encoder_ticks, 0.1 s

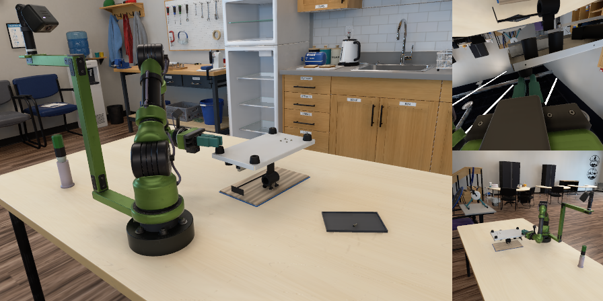R joints -45 39 2 116 -107 134 -70, 293 55 932, 17 -99 0, 99 17 0, 11. Camera -481 -666 1258, 71 63 -32, 65 -76 -6
1541,2489,2076,3370,830,3577,1256,11

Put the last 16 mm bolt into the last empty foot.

1539,2459,2068,3377,827,3576,1238,11
